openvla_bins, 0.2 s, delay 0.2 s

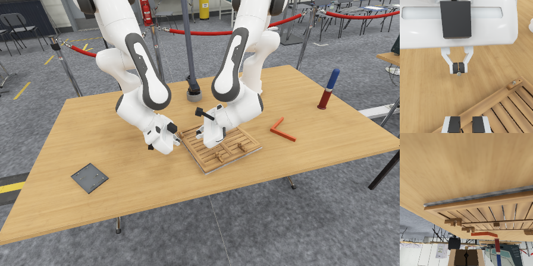R -99 37 880, 69 53 49, -9 -61 79, 2. L -3 3 866, -81 42 40, 3 -66 75, 12. Camera 1467, -5 -75 -65

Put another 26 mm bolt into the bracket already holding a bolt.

140 125 128 130 137 127 1 128 128 128 128 128 128 38
